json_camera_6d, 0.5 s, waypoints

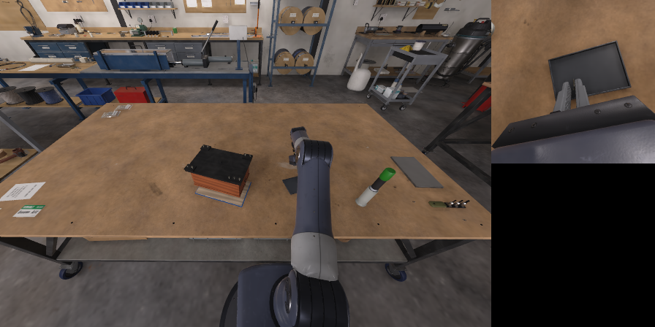R 303 67 874, 17 96 23, -95 22 -23, 12. Base. Head 0 45. Camera 698, 0 -70 -71
{"arm": {"position": [0.303, 0.067, 0.874], "rotation": [0.268, 0.181, -0.946, -0.948, 0.223, -0.226], "gripper": 0.012}, "base": [0.000, 0.000, 0.000], "head": [-0.001, 0.792]}

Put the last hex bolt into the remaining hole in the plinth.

{"arm": {"position": [0.303, 0.075, 0.882], "rotation": [0.269, 0.181, -0.946, -0.948, 0.223, -0.227], "gripper": 0.012}, "base": [0.000, 0.000, 0.000], "head": [0.000, 0.792]}
